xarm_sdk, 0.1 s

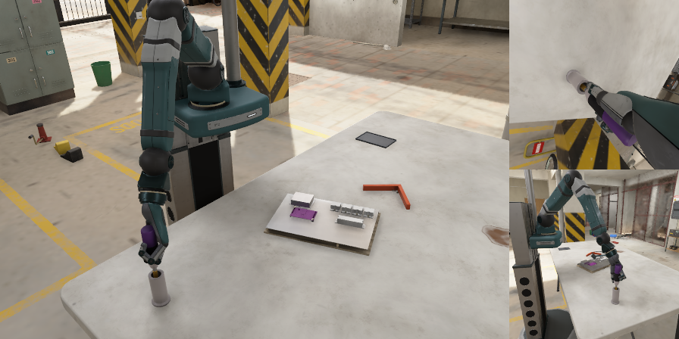R 463 -445 166, 9 -86 -50, 60 45 -66, 0, tips 71 92 79, 22 59 90, 5 47 76. Base. Camera 1281 -624 815, -74 48 -48, 56 83 -4
arm.set_servo_cartesian([463.4, -444.8, 166.4, -127.0, 33.6, 163.0])
arm.set_gripper_position(0)
arm.move_thumb(71.4, 91.9, 79.0)
arm.move_index(22.4, 59.1, 89.9)
arm.move_middle(5.0, 46.6, 76.0)
base.move(0.0, 0.0, 0.0)

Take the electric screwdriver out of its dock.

arm.set_servo_cartesian([463.3, -444.7, 190.0, -127.4, 33.6, 162.8])
arm.move_thumb(64.5, 95.5, 79.4)
arm.move_index(22.4, 55.6, 86.0)
arm.move_middle(5.0, 45.7, 70.1)
